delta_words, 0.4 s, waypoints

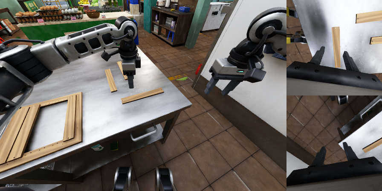R 279 265 263, 0 100 0, -100 0 9, 54. L -56 296 362, -1 100 -1, -6 1 100, 58. Base. Head 1 48. Camera 1196, 0 74 67, 100 0 0

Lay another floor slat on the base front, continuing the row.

R right 0 L right 107 down 2 away 54 ccw 17 B500500500
